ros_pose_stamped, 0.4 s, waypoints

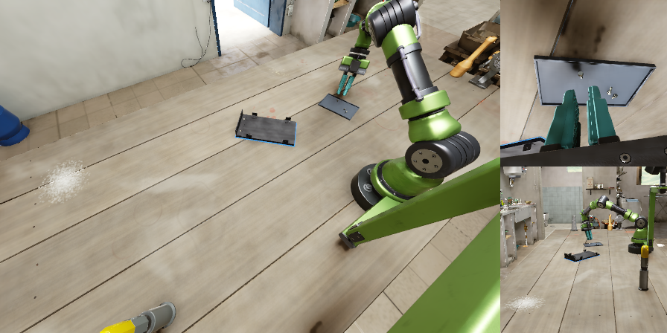R 379 -224 51, -25 36 -90, -82 -58 -1, 14. Camera 37 463 531, 43 -28 -85, -55 -84 0
pose: {position: {x: 0.3788, y: -0.2236, z: 0.0509}, orientation: {x: -0.865, y: 0.448, z: 0.199, w: 0.106}}
gripper: {position: 0.0142}

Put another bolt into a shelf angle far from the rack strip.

pose: {position: {x: 0.3788, y: -0.2239, z: 0.0214}, orientation: {x: -0.791, y: 0.418, z: 0.393, w: 0.210}}
